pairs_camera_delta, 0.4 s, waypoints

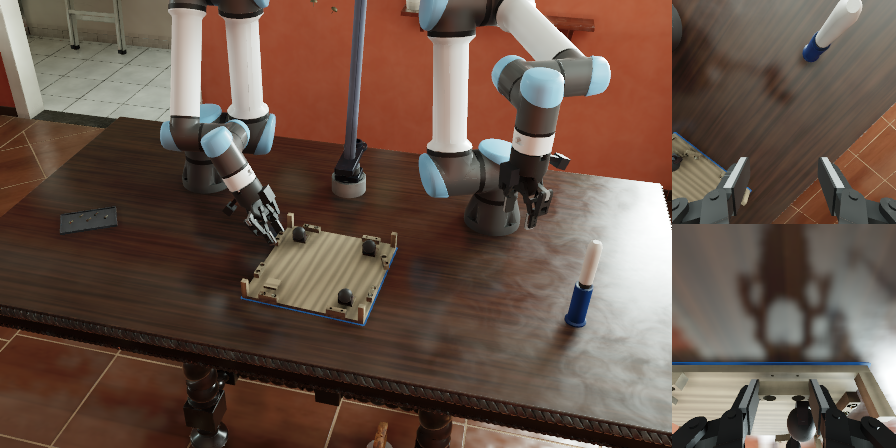R -162 19 1807, 47 81 36, 31 -53 79, 46. L 376 -25 1430, 0 82 57, 43 51 -74, 63. Camera 1075, 1 -83 -56

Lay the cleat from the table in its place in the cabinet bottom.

R: position x=+0 y=+8 z=+6 rotation rx=+0.2 ry=-0.2 rz=+0.2 grip=-12 | L: position x=+0 y=+0 z=+0 rotation rx=-0.5 ry=-0.1 rz=+0.0
